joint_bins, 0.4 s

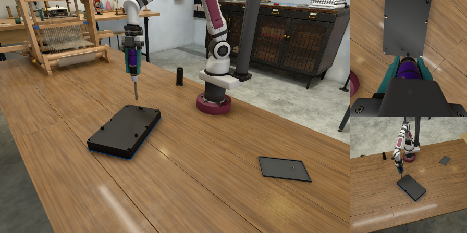R joints 32 14 106 -6 66 -89, 343 -167 221, 16 10 -98, 53 -85 -1, 35. Camera 803 615 538, -57 -64 -52, -75 66 1

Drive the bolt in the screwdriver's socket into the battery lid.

126 130 129 129 124 127 0
